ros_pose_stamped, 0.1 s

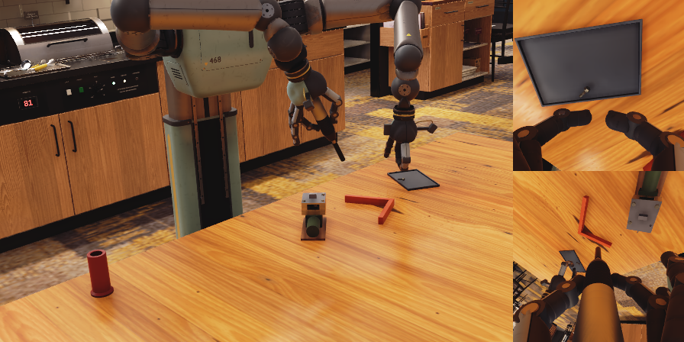R 528 26 262, -10 49 -86, -52 -77 -38, 25, tips 0 -22 144, 23 78 145, 0 20 146, -23 77 145. L 437 358 46, -1 -4 -100, 86 -51 1, 14, tips 0 17 129, 23 -102 129, 0 -15 130, -23 -103 129. Base. Camera 1766 -872 660, -82 47 -32, 51 86 -6
right_pose: {position: {x: 0.5277, y: 0.0257, z: 0.2615}, orientation: {x: -0.932, y: 0.251, z: 0.115, w: 0.234}}
right_gripper: {position: 0.0247}
right_thumb: {thumb_x: 0.0000, thumb_y: -0.0224, thumb_z: 0.1442}
right_index: {index_x: 0.0230, index_y: 0.0778, index_z: 0.1449}
right_middle: {middle_x: 0.0000, middle_y: 0.0200, middle_z: 0.1459}
right_ring: {ring_x: -0.0230, ring_y: 0.0771, ring_z: 0.1448}
left_pose: {position: {x: 0.4366, y: 0.3575, z: 0.0464}, orientation: {x: 0.870, y: 0.493, z: -0.015, w: 0.016}}
left_gripper: {position: 0.0137}
left_thumb: {thumb_x: 0.0000, thumb_y: 0.0167, thumb_z: 0.1287}
left_index: {index_x: 0.0230, index_y: -0.1022, index_z: 0.1290}
left_middle: {middle_x: 0.0000, middle_y: -0.0147, middle_z: 0.1303}
left_ring: {ring_x: -0.0230, ring_y: -0.1027, ring_z: 0.1289}
base: {forward: 0.0000, left: 0.0000, turn_left: 0.000}

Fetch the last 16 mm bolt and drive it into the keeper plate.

right_pose: {position: {x: 0.5276, y: 0.0255, z: 0.2630}, orientation: {x: -0.932, y: 0.251, z: 0.115, w: 0.234}}
right_gripper: {position: 0.0098}
right_thumb: {thumb_x: 0.0000, thumb_y: 0.0048, thumb_z: 0.1311}
right_index: {index_x: 0.0230, index_y: 0.0781, index_z: 0.1453}
right_middle: {middle_x: 0.0000, middle_y: -0.0211, middle_z: 0.1219}
right_ring: {ring_x: -0.0230, ring_y: 0.0772, ring_z: 0.1448}
left_pose: {position: {x: 0.4256, y: 0.3723, z: 0.0348}, orientation: {x: 0.903, y: 0.429, z: -0.001, w: -0.003}}
left_gripper: {position: 0.0135}
left_thumb: {thumb_x: 0.0000, thumb_y: 0.0167, thumb_z: 0.1288}
left_index: {index_x: 0.0230, index_y: -0.1023, index_z: 0.1289}
left_middle: {middle_x: 0.0000, middle_y: -0.0145, middle_z: 0.1301}
left_ring: {ring_x: -0.0230, ring_y: -0.1024, ring_z: 0.1288}
base: {forward: -0.0001, left: 0.0001, turn_left: 0.000}
